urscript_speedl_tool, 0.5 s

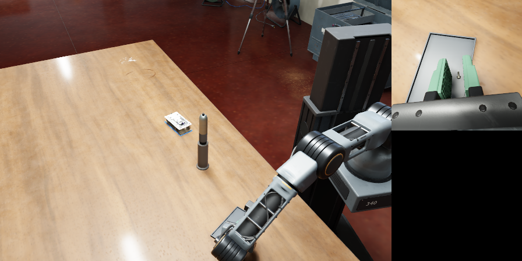R 146 895 674, 33 52 79, 93 -5 -36, 20. Base. Camera 934, 0 61 79, 100 0 0

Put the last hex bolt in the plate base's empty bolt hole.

speedl(in_tool([-0.009, -0.004, 0.004, -0.04, 0.01, -0.14]), a=5)
rq_move(224)
set_base([0.000, 0.000, 0.000])
